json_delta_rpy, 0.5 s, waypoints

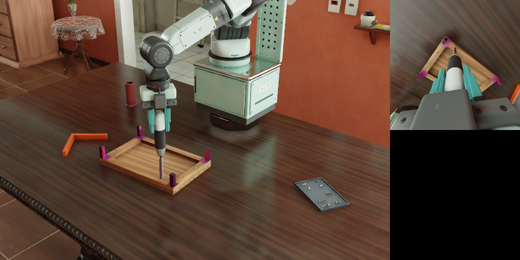R 521 113 208, -1 -1 -100, 80 -60 0, 33. Camera 1365 983 815, -67 -58 -46, -65 76 0

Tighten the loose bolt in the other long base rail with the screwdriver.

{"arm": {"position": {"x": 0.3, "y": 0.6, "z": -4.5}, "rotation": {"roll": 0.0, "pitch": -0.1, "yaw": 0.0}, "grip": 0.00}}
